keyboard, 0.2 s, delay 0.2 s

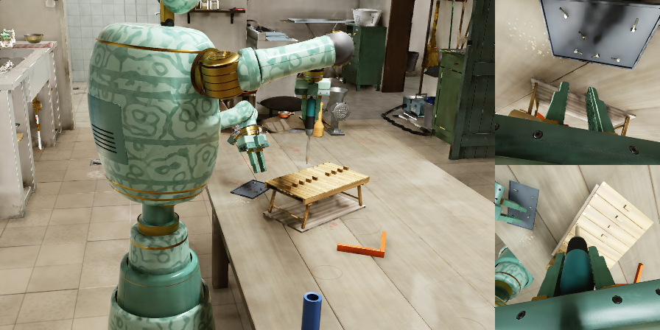R 218 442 1728, 0 100 1, 100 0 -5, 31. L 59 659 1799, 27 85 -45, 71 14 69, 25. Base. Camera 1507, 1 34 94, 100 -2 0

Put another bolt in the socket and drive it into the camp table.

R> x31 L> a3 f3 w2 i8 e17 l4 z5
